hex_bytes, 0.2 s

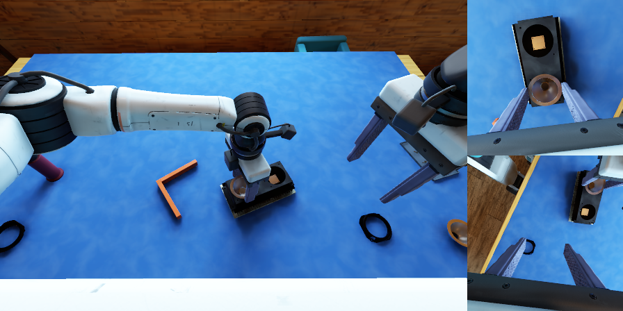R 249 358 200, 0 100 1, -37 0 93, 80. L 25 538 270, -1 100 0, 39 0 -92, 69. Base. Head 0 56. Camera 605, 0 83 56, 100 0 0

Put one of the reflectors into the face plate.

8008008008008008005FE800800800800800800578800800800800800
